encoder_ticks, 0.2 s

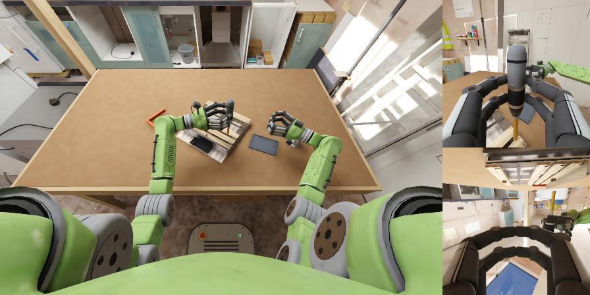R joints 33 -15 62 48 121 -105 -142, 573 -216 937, 59 81 -3, -81 59 0, 0, tips 18 -6 129, 18 5 129, -18 5 129, -18 -6 130. L joints 2 -12 55 62 114 -93 43, 555 -30 986, 25 -97 0, -97 -25 -2, 23, tips 18 20 145, 18 -19 146, -18 -19 145, -18 20 146. Torso joints 620. Base. Head 0 58. Camera 101 -1 1452, 53 0 -85, 0 -100 0
2419,1874,2753,2598,3427,852,435,0,18,-6,129,18,5,129,-18,5,129,-18,-6,130,2073,1914,2674,2753,3346,990,2532,23,18,20,145,18,-19,146,-18,-19,145,-18,20,146,620,0,0,2048,2048,2707

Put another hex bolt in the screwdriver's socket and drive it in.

2409,1918,2697,2548,3523,789,402,0,18,0,126,18,-5,123,-18,-4,123,-18,4,123,2054,1984,2661,2712,3287,1075,2521,8,19,-10,130,18,24,119,-18,23,119,-18,-24,118,620,0,0,2048,2048,2707
